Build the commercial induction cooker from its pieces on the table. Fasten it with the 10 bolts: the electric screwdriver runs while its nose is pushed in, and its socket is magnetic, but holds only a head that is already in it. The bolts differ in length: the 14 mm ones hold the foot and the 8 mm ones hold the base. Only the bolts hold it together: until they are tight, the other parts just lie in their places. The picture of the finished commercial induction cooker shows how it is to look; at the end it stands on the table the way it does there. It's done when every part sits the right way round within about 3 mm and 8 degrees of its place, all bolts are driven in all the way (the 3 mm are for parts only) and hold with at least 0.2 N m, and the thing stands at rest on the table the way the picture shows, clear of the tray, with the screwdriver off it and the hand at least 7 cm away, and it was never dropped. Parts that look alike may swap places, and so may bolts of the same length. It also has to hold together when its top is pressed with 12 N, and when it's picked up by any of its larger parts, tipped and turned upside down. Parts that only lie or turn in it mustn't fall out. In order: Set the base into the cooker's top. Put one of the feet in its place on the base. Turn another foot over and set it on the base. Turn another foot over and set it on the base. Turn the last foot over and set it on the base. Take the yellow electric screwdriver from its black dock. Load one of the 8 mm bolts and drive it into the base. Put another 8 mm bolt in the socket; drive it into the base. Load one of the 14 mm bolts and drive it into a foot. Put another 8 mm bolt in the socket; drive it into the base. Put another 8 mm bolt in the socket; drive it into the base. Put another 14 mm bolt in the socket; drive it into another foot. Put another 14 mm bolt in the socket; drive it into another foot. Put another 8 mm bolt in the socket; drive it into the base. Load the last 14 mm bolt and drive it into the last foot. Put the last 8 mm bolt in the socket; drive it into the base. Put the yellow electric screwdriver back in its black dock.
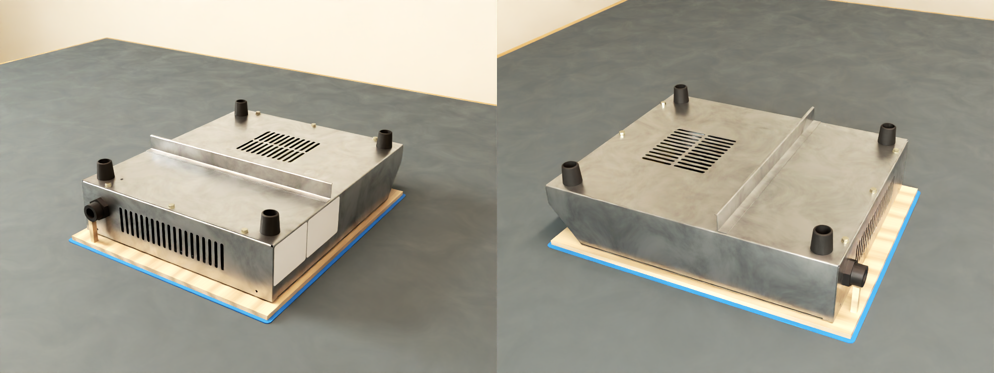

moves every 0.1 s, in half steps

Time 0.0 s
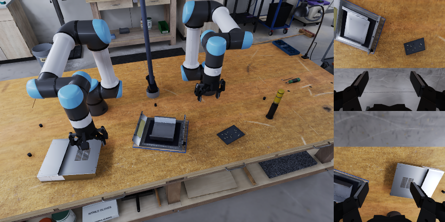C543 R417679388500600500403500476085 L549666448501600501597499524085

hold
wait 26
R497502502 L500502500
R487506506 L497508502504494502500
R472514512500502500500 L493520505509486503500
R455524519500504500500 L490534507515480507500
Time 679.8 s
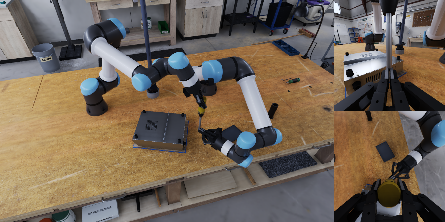C543 R544673449547588503505501400036 L544722447429499571571500571001

hold
hold
hold
hold
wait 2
L500500500500500500514
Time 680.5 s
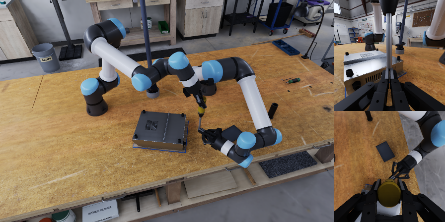C543 R544673449547588503505501400036 L544722447429499571571500571001

L500500500500500500503
L502500499
R500496500
R500494500 L503500498
R497486502 L509500491499500498500
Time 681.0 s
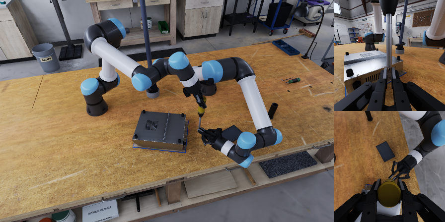C543 R544673449547588503505501400036 L544723447429499571571500571008

R487482506 L514500485498500497500
R469486515 L523494477493500493500
R451500524 L531486471485500486500
R434512534 L539474465478500476500
R428522536 L540466463471500469500
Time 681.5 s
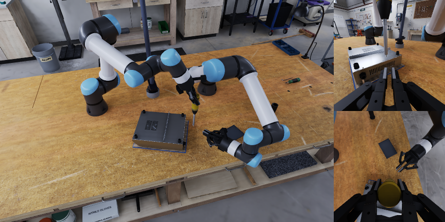C543 R533672454547588503505501400036 L552720440430515570571499571008

R437530532 L538462464467500467500
R451534524 L535462466470500467500
R473530514 L526472474477500474500
R489520505 L517480483483500483500
R498512501 L509490491489500491500
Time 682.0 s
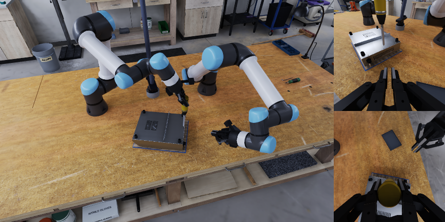C543 R523680460547588503505501400036 L560711432438547562570499571008

R500504500 L503496498
hold
hold
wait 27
R500502500
R498506501
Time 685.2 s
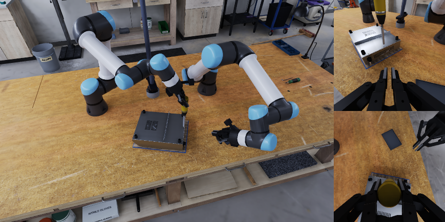C543 R523681460547588503505501400036 L560711432438550561570500571008

R498512501
R500512500
R499510498
R499506498
R500506500
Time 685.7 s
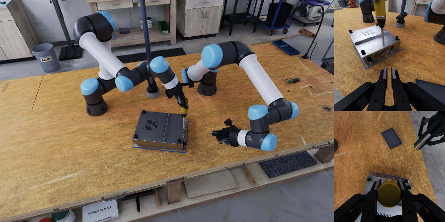C543 R522684460547588503505501400036 L560711432438550561570500571008

R498506501
R498502501
R498502501
R500500500
hold
hold
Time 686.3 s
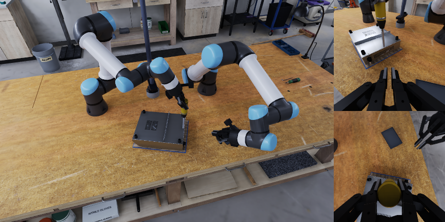C543 R522685460547588503505501400036 L560711432438550561570500571008

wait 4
R500502500
R498504501
R498506501
R500506500
R500506500
hold
R500506500
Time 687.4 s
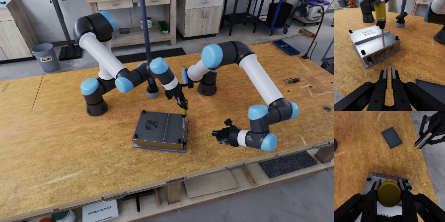C543 R522686460547588503505501400036 L560711432438550561570500571008

R500508500
hold
hold
hold
hold
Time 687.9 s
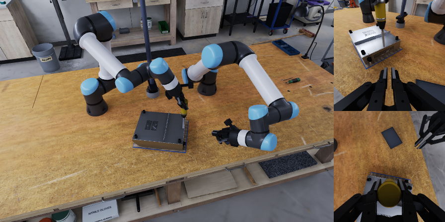C543 R522686460547588503505501400036 L560711432438550561570500571008

hold
R498508501
hold
hold
hold
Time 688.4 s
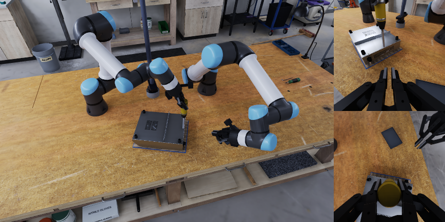C543 R522686460547588503505501400036 L560711432438550561570500571008

hold
hold
hold
hold
hold
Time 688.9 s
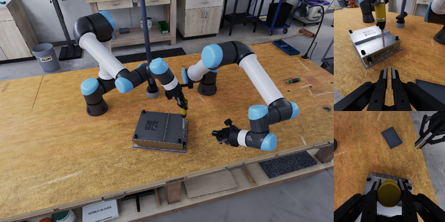C543 R522686460547588503505501400036 L560711432438550561570500571008

hold
R500508500
hold
hold
hold
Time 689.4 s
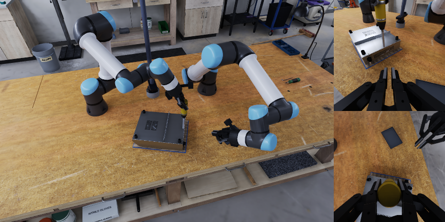C543 R522686460547588503505501400036 L560711432438550561570500571008

hold
R500508500
hold
hold
hold
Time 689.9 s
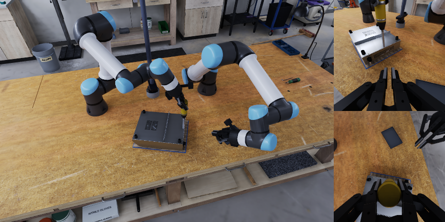C543 R522686460547588503505501400036 L560711432438550561570500571008

hold
hold
hold
R498508501
hold
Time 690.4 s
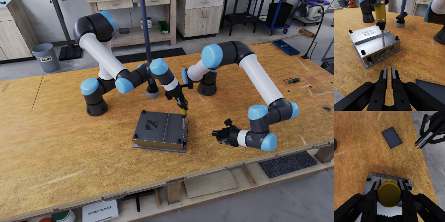C543 R522687460547588503505501400036 L560711432438550561570500571008

hold
R500506500
hold
hold
hold
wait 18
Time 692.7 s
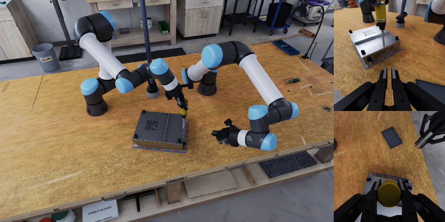C543 R522687460547588503505501400036 L560711432438550561570500571008

hold
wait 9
L500498500
R500506500 L501496502
R500502500 L503492508500498500500
R500492500 L509480520504496502500
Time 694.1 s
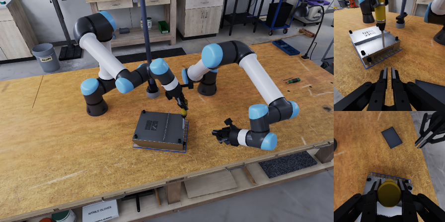C543 R522686460547588503505501400036 L560710432438550561570500571008

R501482502 L516466537505492504500
R511472505500502500500 L522452553505488507500
R526460513500504500500 L526438565506486508540
R547464521500508500500 L530434571506486508540
R563468527500512500500 L529434573506486508540
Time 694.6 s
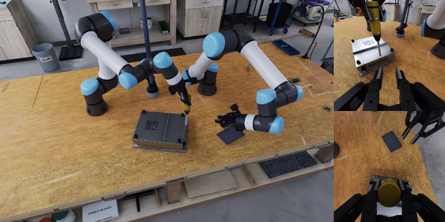C543 R528679463547588502501501400036 L567696447429543556562500579044

R576472535500516500500 L529434573507486510518
R585474538500516500500 L530434571509488509500
R587476537499516498500 L528436568506488508500
R585478538499516498500 L523442567506488508500
R582478538499516498500 L511454558505490507500
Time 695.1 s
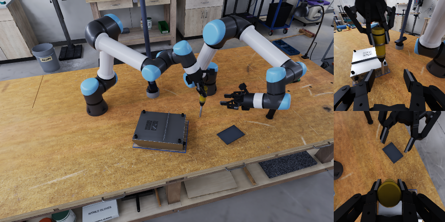C543 R550673472545589495486501401036 L574679466419534548551500586062

R575480533500514500500 L502470545503494505500
R556484524499510498500 L493488529502498503500
R539488517499508498500 L490498517
R521492510 L490500507
R507496503
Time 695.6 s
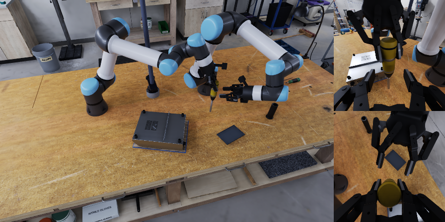C543 R564670479544589490477501403036 L573675474416531546548500588062

L500502500
hold
hold
R500498500
hold
R500498500
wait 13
L498500501
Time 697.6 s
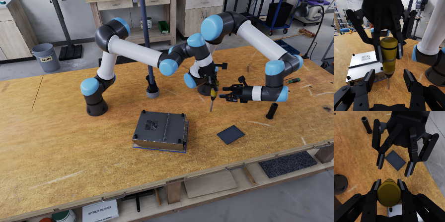C543 R565670479545589490477501403036 L573675474417531546548500588062

L495502503
L488504504
L480508507
L476510512
L476510512
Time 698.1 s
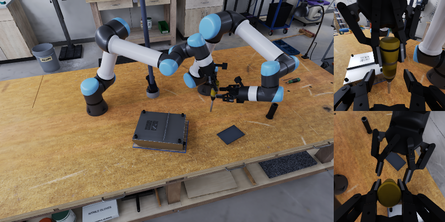C543 R565670479545589490478501403036 L568677476417530546548500588062

L476508512
L475508513
L478508513
L481506511
L486504508
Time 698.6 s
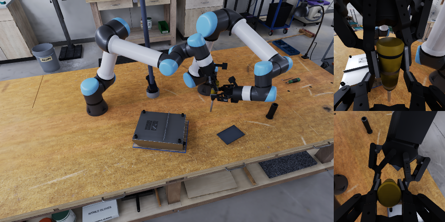C543 R565670479545589490477501403036 L562679479417531546548500588062

L492502503
L497502500
L498500501500500500460
L498500501500500500460
L500500500500500500460
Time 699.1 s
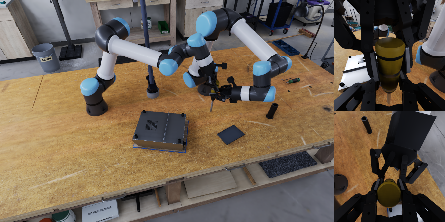C543 R565670478545589490478501403036 L561680480417531546548499588035

L499500498500500500463
L500500500
hold
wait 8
R500500500500500500526
hold
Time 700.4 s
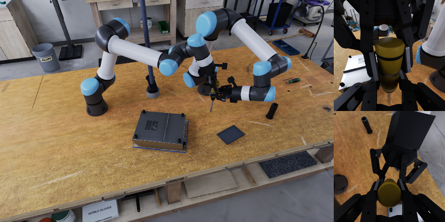C543 R565670479545589490478501403049 L562680480417531546548500588035

hold
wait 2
R500500500
hold
hold
R498496501
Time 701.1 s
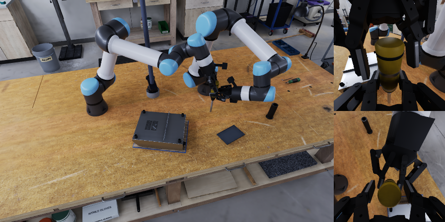C543 R565670479545589490477501403062 L561680480417531546548500588035

R492486503
R485474503
R481462504
R479456505
R479454505
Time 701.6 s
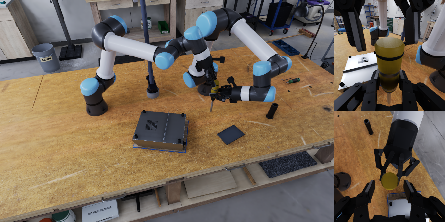C543 R560661480545589490477501403062 L561680480417531546548500588035

R482462503
R488476501
R494490499
hold
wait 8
R500498500 L502498499
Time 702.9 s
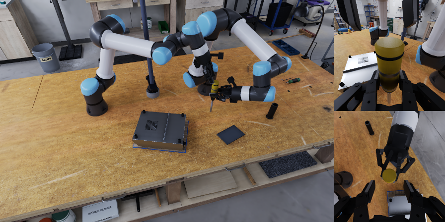C543 R558656480545589490477501403062 L561680480417531546548500588035

R498496501 L510498498
R491490501 L528500495
R482486498 L549500493
R464488494501500502500 L572500491
R444496490501500504500 L586500494
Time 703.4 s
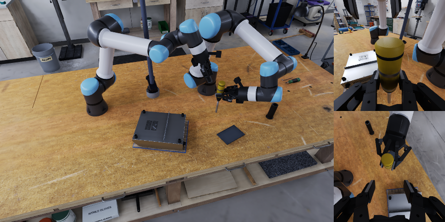C543 R553654479544589490477501403062 L572680478417531546548500588035

R426504485502500506500 L595500500501502502500
R410512480503500508500 L602500507
R404518477501500509500 L600502518500504500500
R401520477501500509500 L600502525
R402522475501500509500 L597498530
